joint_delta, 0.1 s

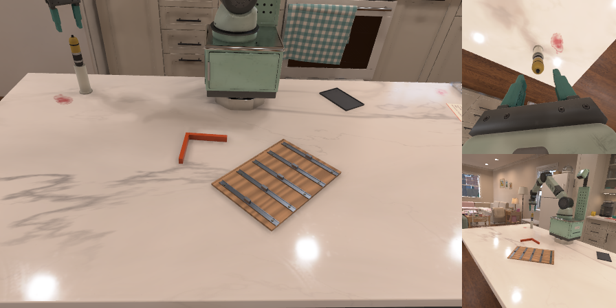R joints 78 42 -21 86 16 54 39, -21 -584 247, -3 -2 -100, 61 -79 0, 56. Camera 1155 -93 649, -78 5 -62, 3 100 4

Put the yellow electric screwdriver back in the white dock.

R499495498496498510501500
